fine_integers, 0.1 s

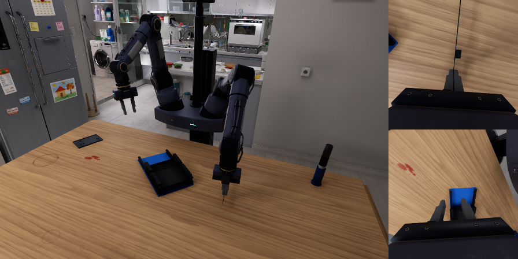R 409 -205 261, 1 16 -99, -81 58 8, 38. L 556 363 45, 0 0 -100, -14 99 0, 0. Base. Camera 1300 501 723, -83 -32 -46, -37 93 3
40852,-20466,26076,-13893,27128,2084,3828,55613,36314,4477,2206,-31297,41,0,0,0,0

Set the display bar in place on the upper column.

42138,-16167,26097,-15836,23897,4590,3828,55222,35717,8000,1100,-31446,313,23,1,-1,1
